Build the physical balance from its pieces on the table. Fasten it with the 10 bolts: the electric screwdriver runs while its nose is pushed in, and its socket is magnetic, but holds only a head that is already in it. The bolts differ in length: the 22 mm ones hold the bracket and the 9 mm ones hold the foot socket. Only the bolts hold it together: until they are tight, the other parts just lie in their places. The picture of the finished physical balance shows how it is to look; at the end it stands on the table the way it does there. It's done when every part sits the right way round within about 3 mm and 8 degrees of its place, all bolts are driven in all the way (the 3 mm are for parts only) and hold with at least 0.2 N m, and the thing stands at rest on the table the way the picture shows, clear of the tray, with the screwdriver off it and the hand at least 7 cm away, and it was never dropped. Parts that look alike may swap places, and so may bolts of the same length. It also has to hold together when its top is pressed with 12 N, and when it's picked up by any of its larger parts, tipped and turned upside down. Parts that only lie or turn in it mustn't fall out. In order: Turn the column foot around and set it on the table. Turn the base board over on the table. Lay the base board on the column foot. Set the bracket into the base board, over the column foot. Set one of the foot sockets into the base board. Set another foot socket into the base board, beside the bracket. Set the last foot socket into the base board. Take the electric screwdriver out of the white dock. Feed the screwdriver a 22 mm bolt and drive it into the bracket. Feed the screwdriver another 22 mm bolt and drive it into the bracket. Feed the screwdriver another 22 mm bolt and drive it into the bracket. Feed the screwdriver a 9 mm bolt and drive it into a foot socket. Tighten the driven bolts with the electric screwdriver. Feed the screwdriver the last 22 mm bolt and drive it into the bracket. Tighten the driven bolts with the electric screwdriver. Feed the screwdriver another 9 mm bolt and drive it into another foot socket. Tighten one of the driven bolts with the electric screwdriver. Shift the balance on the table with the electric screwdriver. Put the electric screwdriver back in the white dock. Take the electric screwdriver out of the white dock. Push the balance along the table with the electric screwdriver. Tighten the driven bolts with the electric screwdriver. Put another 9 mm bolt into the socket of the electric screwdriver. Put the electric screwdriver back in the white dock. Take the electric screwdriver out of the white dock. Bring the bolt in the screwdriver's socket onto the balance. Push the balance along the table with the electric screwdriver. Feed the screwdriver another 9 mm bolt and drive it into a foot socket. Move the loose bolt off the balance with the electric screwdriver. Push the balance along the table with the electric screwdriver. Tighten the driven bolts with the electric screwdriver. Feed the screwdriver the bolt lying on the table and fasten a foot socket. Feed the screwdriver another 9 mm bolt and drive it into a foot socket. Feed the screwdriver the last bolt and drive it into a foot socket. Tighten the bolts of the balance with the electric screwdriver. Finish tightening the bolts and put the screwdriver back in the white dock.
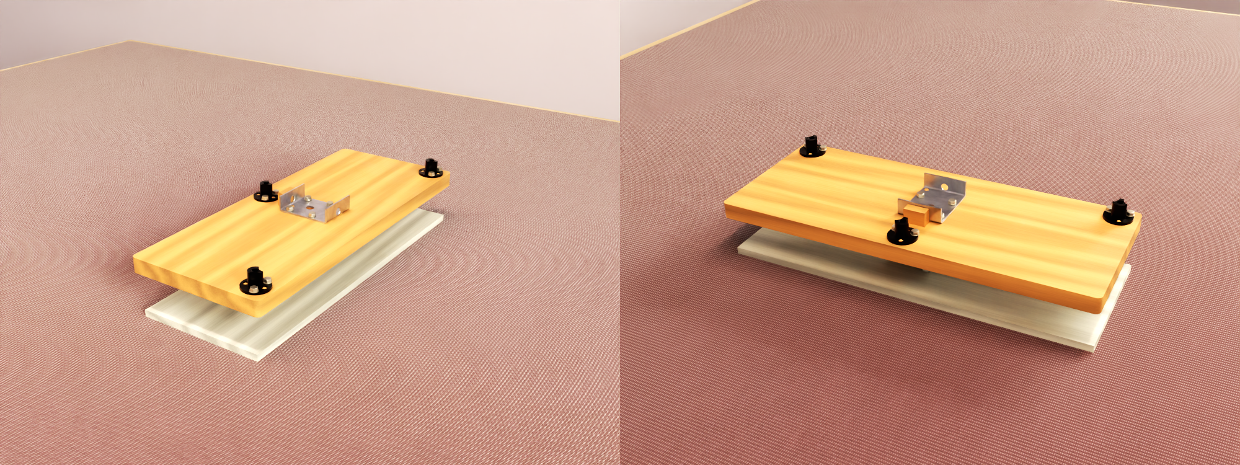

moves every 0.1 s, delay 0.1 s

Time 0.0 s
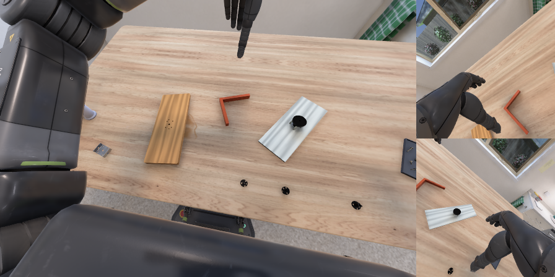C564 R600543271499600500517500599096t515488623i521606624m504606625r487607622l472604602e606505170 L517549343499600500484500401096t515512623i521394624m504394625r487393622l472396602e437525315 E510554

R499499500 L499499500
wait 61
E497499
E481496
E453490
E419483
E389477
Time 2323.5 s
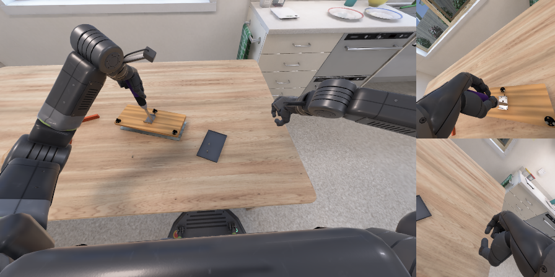C557 R566601336499600500494500600002t518534607i518560608m507543574r490540566l479539560e631541266 L436586354498600493528493404008t530461620i523439624m505436624r489457556l478458551e395577286 E497553

L497504497t495493498i499505498m500507497
L497503497t496497499i500502499m500503499
Lt500501500i500499500m500499500r500500499
Lt499502500m500499500r500500499
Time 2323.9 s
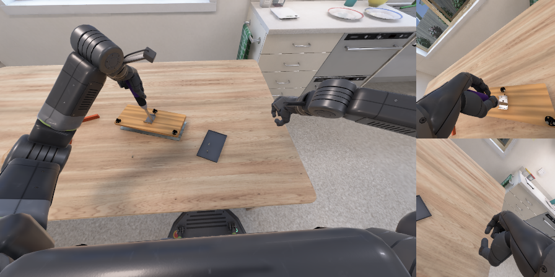C557 R566601336499600500494500600002t518534607i518560608m507543574r490540566l479539560e631541266 L436586354498600492528493404008t532460620i523438624m505436624r489457556l478458551e395577286 E497553

Lt498503501i499499500m500498500r500500499
L499502498t498503501i500499500m500498500r500499500
Lt495508502i500496500m500496500r500500501l500500501
Lt492513503i500495500m500496500r501501504l501502503
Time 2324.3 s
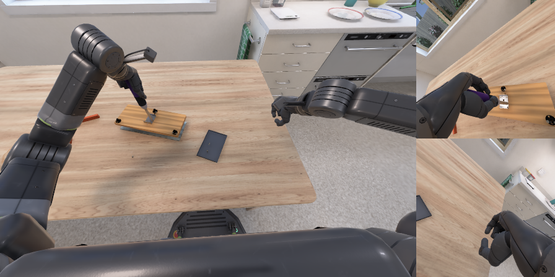C557 R566601336499600500494500600002t518534607i518560608m507543574r490540566l479539560e631541266 L436586353497600491528493404014t533463620i523435624m505433624r489457556l478458551e396577286 E497553

Lt490516504i500494501m501498501l501503504
Lt483513503i500497501m501499501r501501507l501501504
Lt482509501l500500503
Lt484505500r500501506l500500503
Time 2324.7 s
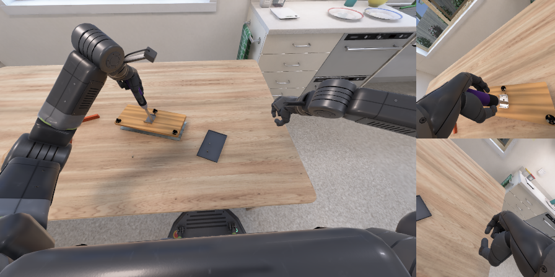C557 R566601337499600500494500600002t518534607i518560608m507543574r490540566l479539560e631541266 L436586353497600491528492404036t518481625i523429625m506430625r490459563l478460556e396577287 E497553

Lt490501499r500500503
Lt496499500r500500502
Lt500497500l501500501
Lt502496500l501500501
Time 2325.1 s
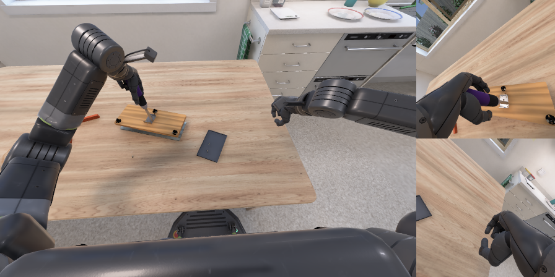C557 R566601337499600500494500600002t518534607i518560608m507543574r490540566l479539560e631541266 L436586353497600491528492404038t506482624i523429625m506430625r490460567l478461558e396577287 E497553

Lt504496500
Lt505496500r501500500l500500501
Lt505497500
Lt504497500
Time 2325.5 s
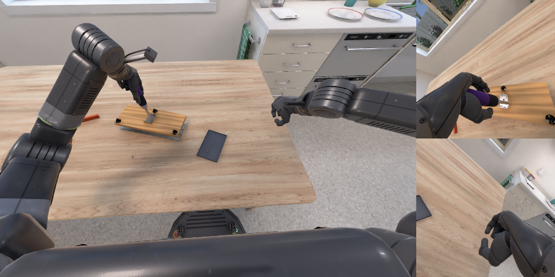C557 R566601337499600500494500600002t518534607i518560608m507543574r490540566l479539560e631541266 L436586353497600491528492404034t512478624i523429625m506430625r491460567l479461559e396577287 E497553

hold
Lt501498500r500499499
Lt501499500
hold
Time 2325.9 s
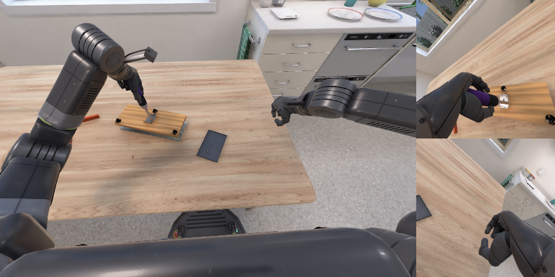C557 R566601337499600500494500600002t518534607i518560608m507543574r490540566l479539560e631541266 L436586353497600491528492404032t515477624i523429625m506430625r491460567l479461560e396577287 E497553

L499502499r499500499
L499501499e495496498
L500499496
L499498494t499500500e492492497
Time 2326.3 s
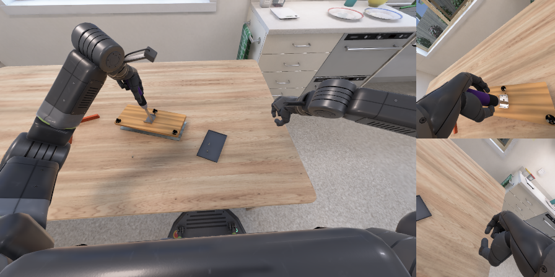C557 R566601337499600500494500600002t518534607i518560608m507543574r490540566l479539560e631541266 L436586353496600491528492404032t516477624i523429625m506430625r490460566l479461560e395575286 E497553

L500498494
L499499497
L500500499t499500500
L499501500
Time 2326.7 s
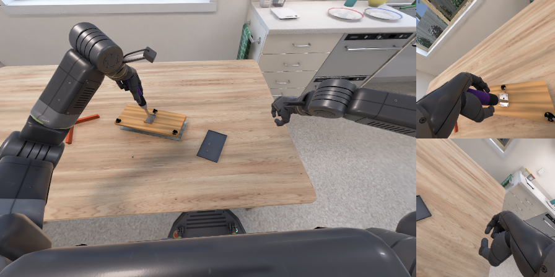C557 R566601336499600500494500600002t518534607i518560608m507543574r490540566l479539560e631541266 L436586352497600491528492404032t515477624i523429625m506430625r490460566l479461560e394574286 E497553

L499502499
hold
L499502499t499500500
hold
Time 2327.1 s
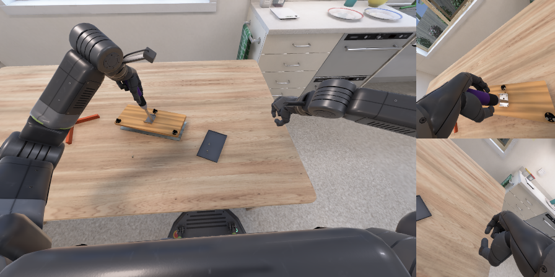C557 R566601337499600500494500600002t518534607i518560608m507543574r490540566l479539560e631541266 L436586352497600491528492404032t515477624i523429625m506430625r490460566l479461560e393574286 E497553

L499502499500500500500
hold
hold
hold
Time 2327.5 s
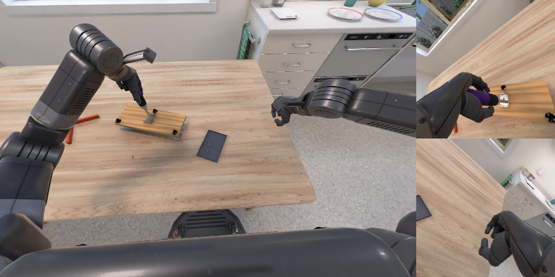C557 R566601337499600500494500600002t518534607i518560608m507543574r490540566l479539560e631541266 L436586352497600491528493404032t515477624i523429625m506430625r490460566l479461560e393574286 E497553

hold
L500501499t500501500
hold
Lt500500499
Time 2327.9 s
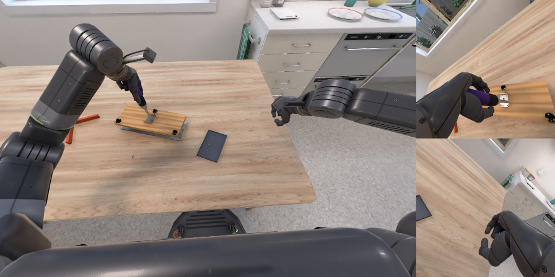C557 R566601337499600500494500600002t518534607i518560608m507543574r490540566l479539560e631541266 L436586352497600491528492404033t515478624i523429625m506430625r490460566l479461560e394574286 E497553

L499501498t500499500
Lt501500500i500504500m500504500
L499501498t500501500i500505500m500505500
L500501498i500505500m500505500
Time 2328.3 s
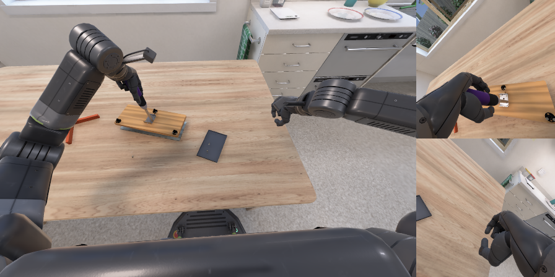C557 R566601337499600500494500600002t518534607i518560608m507543574r490540566l479539560e631541266 L436586352497600491528492404031t515478624i523431625m506431625r490460566l479461560e393574286 E497553

Lt500497500i500501500m500501500
Lt501486498i500505499m500505498r500500498l500500498
Lt502477495i499510497m499509496r500500497
Lt502478493i498513496m499512495l501500497
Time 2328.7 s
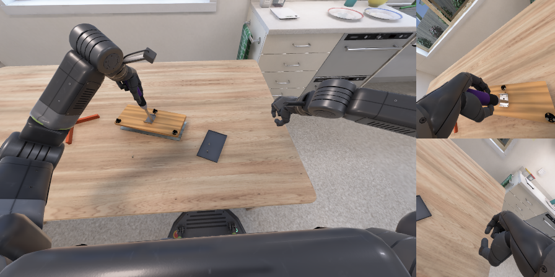C557 R566601336499600500494500600002t518534607i518560608m507543574r490540566l479539560e631541266 L436586352496600492528493404025t516473624i524433626m506433625r490460565l478461559e393574286 E497553

Lm500512495r500500497
Lt501481494r500500497l501499498
Ll501499498
Lr500500497l500500498
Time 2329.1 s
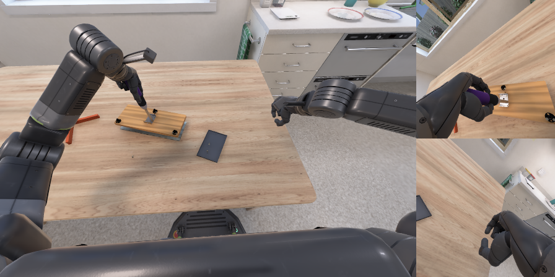C557 R566601337499600500494500600002t518534607i518560608m507543574r490540566l479539560e631541266 L436586352496600492528493404023t516472624i523433625m506434625r490460562l479460556e393574286 E497553

Ll500500498
Lr500499497l500500498
Ll500499498e512517502
Lr500499497l500499498
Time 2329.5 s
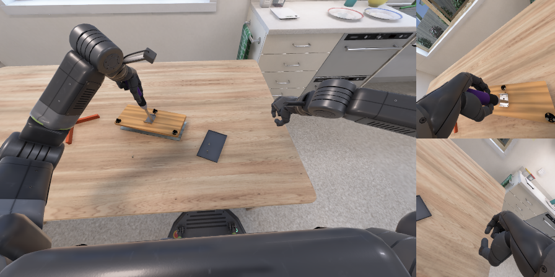C557 R566601336499600500494500600002t518534607i518560608m507543574r490540566l479539560e631541266 L436586352496600492528493404023t516472624i523433625m507434625r490459559l478460553e395576286 E497553

L497501499499500498500t500481494
L494500499499500496500r500499498l500499499e493497496
L490501500498500493500l500499499e487493492
L486501502497500491500i499512496r500499499
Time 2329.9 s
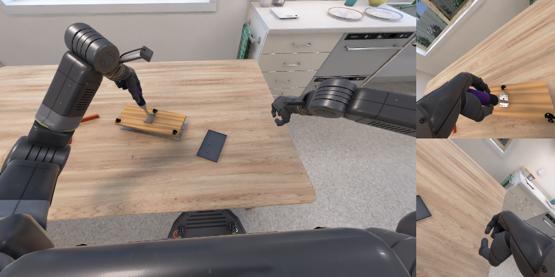C557 R566601336499600500494500600002t518534607i518560608m507543574r490540566l479539560e631541266 L434586352501600491528491404023t516472624i523433625m506434625r490459557l478458551e394577284 E497553

L484501502497500489500r500499499
L484502502497501489500
L484502501497501489500r500499499
L484503501497500489500
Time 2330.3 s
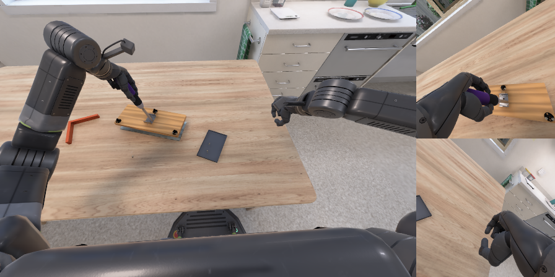C557 R566601336499600500494500600002t518534607i518560608m507543574r490540566l479539560e631541266 L429586353514598488526484405023t516472624i524434625m507434625r490458557l478458551e391577282 E497553

L484504502497500489500r500499499
L485504502497500489500
L486504502497500490500r500499499
L487504501497500491500
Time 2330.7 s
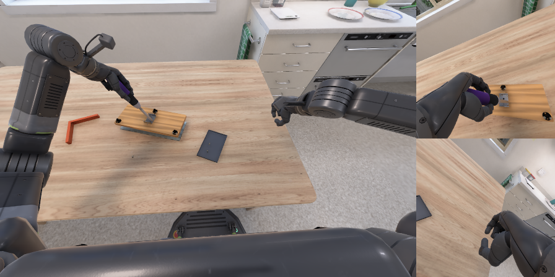C557 R566601336499600500494500600002t518534607i518560608m507543574r490540566l479539560e631541266 L424588355528595484523478405023t516472624i524434625m507434625r490458557l478458551e388578278 E497553

L490501501498500493500
L494497500498500496500
L496490500
L497484499t501481494
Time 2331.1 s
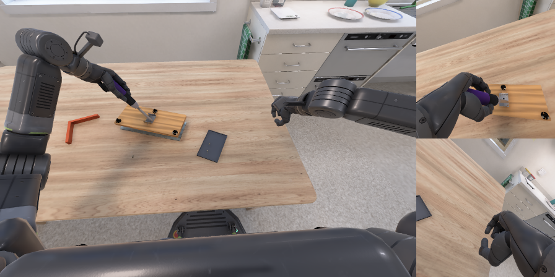C557 R566601336499600500494500600002t518534607i518560608m507543574r490540566l479539560e631541266 L421588355536591482521473406023t515472624i524434625m507434625r490457556l478458551e388578277 E497553

L498482500
L499483500
L499487500
hold
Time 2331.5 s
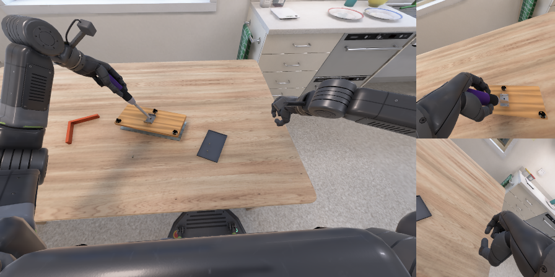C557 R566601336499600500494500600002t518534607i518560608m507543574r490540566l479539560e631541266 L420582356536591481521473406023t515472624i524434625m507434625r490457556l478458551e388576279 E497553

hold
hold
L500497499
hold
hold
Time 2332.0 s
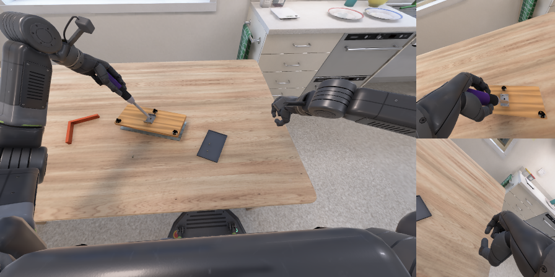C557 R566601336499600500494500600002t518534607i518560608m507543574r490540566l479539560e631541266 L420581355536591481521473406023t515472624i524434625m507434625r490457556l478458551e388575279 E497553

L502497498501500502500
L505496497502500506500
L510493495503499511500
L516491493503498516500e502491507
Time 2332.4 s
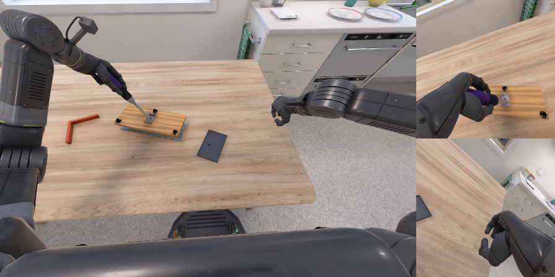C557 R566601336499600500494500600002t518534607i518560608m507543574r490540566l479539560e631541266 L421581355531594483523475406023t515472624i524434625m507434625r490457556l478458551e388575279 E497553

L519492491504497520500e500484508
L519495491504497521500e498479507
L516499493503498517500e499482506
L511503495502499512500
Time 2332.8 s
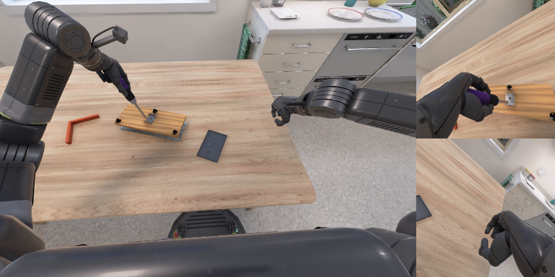C557 R566601336499600500494500600002t518534607i518560608m507543574r490540566l479539560e631541266 L428579352503599490532489406023t515472624i524434625m507434625r490457556l478458551e388568283 E497553

L505505497501500507500
L501503498
hold
hold
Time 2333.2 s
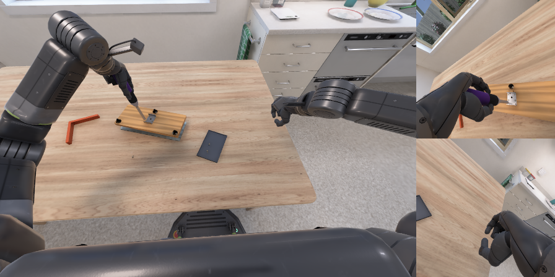C557 R566602336499600500494500600002t518534607i518560608m507543574r490540566l479539560e631541266 L429581352497599490532492406023t515472624i524434625m507434625r490457556l478458551e388568283 E497553

L500498499
hold
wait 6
Lt502480494
hold
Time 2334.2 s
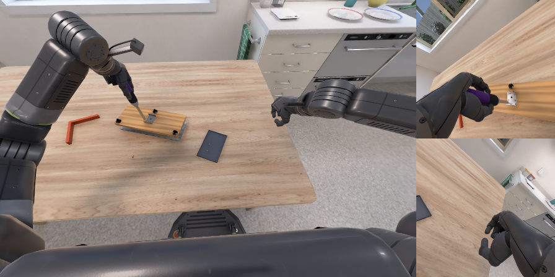C557 R566602336499600500494500600002t518534607i518560608m507543574r490540566l479539560e631541266 L429581352497599490532492406023t516472624i524434625m507434625r490457556l478458551e389568284 E497553

hold
hold
hold
hold
hold
hold
hold
hold
hold
hold
Li497512496
hold
hold
hold
hold
hold
hold
hold
hold
Lt501480494
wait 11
Li499511497
hold
hold
hold
hold
hold
hold
Lt500480494
hold
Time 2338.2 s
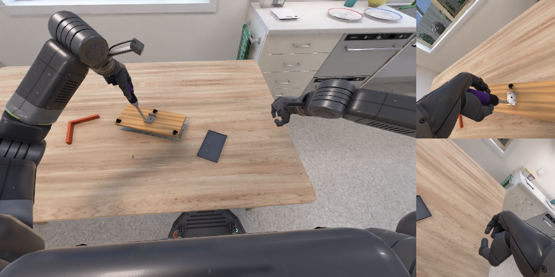C557 R566602336499600500494500600002t518534607i518560608m507543574r490540566l479539560e631541266 L429581352497599490532492406023t516472624i524434625m507434625r490457556l478458551e389568284 E497553

hold
hold
hold
hold
hold
hold
hold
hold
hold
hold
hold
hold
hold
hold
hold
hold
hold
hold
hold
hold
Lt501480494
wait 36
Lt502480494
hold
hold
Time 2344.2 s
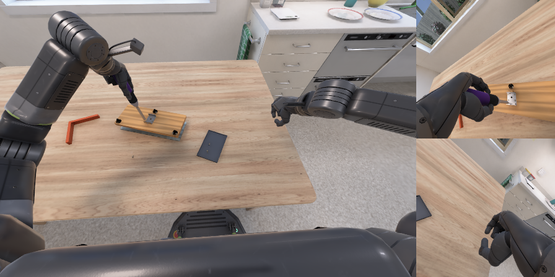C557 R566602336499600500494500600002t518534607i518560608m507543574r490540566l479539560e631541266 L429581352497599490532492406023t515473624i524434625m507434625r490457556l478458551e389568284 E497553

Lt501480493
Lm499510496
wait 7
L500497499
L500495499
L500492499e498492501
L500487499e496485502
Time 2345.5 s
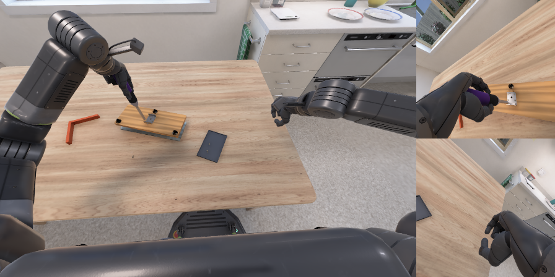C557 R566602336499600500494500600002t518534607i518560608m507543574r490540566l479539560e631541266 L429581352497599490532492406023t515472623i524434625m506434625r490457556l478458551e389568284 E497553

L501482497i498512497e495479503
L504478493500500501500e496477502
L506478488500501501500i498512496e496477501
L509479483e495478499
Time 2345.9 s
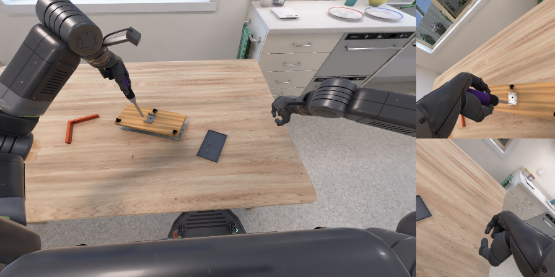C557 R566601336499600500494500600002t518534607i518560608m507543574r490540566l479539560e631541265 L430575351496599490532492406023t515473623i523434625m506434625r490457556l478458551e387560284 E497553

L510485479499501500500e494481497
L510487479500502500500e494482496
L509492481e494485495
L506495485
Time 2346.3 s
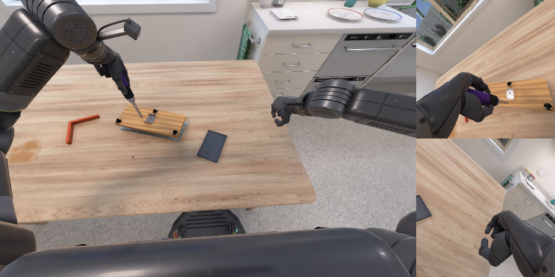C557 R566602337499600500494500600002t518534607i518560608m507543574r490540566l479539560e631541266 L434569344496599490531492405023t515473623i523434625m506434625r490457556l478458551e385553283 E497553

L504496491499501500500e497492498
hold
hold
hold
